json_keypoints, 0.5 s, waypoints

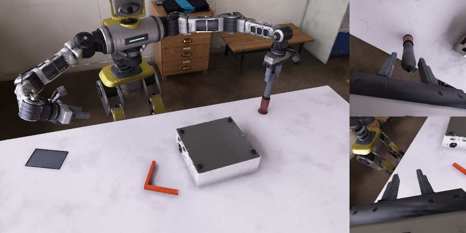R 380 -354 993, -28 77 -58, 94 35 0, 40. L 523 480 963, 0 -1 -100, 6 -100 1, 50. Base. Camera 1301 -482 1710, -66 38 -65, 50 87 0
{"right": {"points": [414.3, -445.9, 1062.8, 352.1, -364.5, 993.3, 408.5, -343.6, 993.4]}, "left": {"points": [522.5, 480.8, 1083.3, 525.1, 445.2, 963.5, 520.7, 515.2, 963.1]}, "base": [0.0, 0.0, 0.000]}

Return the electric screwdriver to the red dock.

{"left": {"points": [522.7, 481.0, 1157.9, 525.3, 445.4, 1038.1, 520.9, 515.4, 1037.7]}, "base": [0.1, 0.0, 0.000]}
